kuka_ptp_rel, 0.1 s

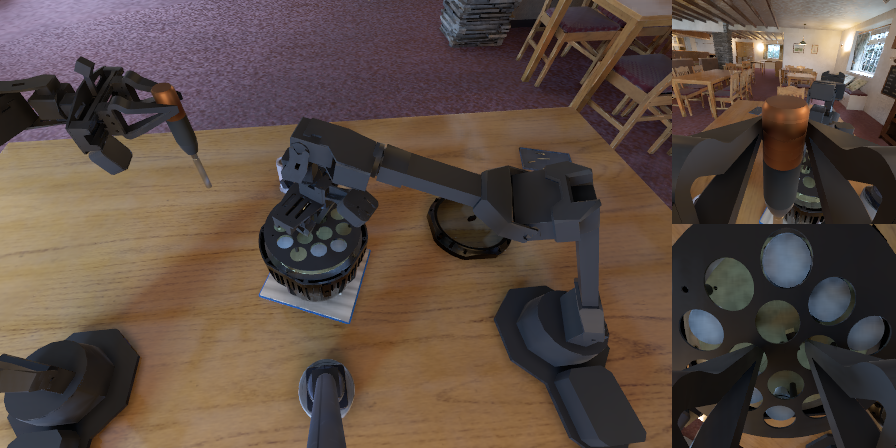R joints 68 32 51 0 97 -164, 253 1 187, 1 1 -100, 78 -62 0, 34. L joints 18 -15 108 87 71 89, 329 183 405, 3 -100 -7, -100 -2 0, 30. Head -6 54. Camera -87 -8 659, 59 -6 -81, -10 -99 0

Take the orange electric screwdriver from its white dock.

R: PTP_REL {A1 0.00, A2 0.00, A3 0.12, A4 0.00, A5 -0.10, A6 0.00}
R: GRIP(32.4)
L: GRIP(25.4)
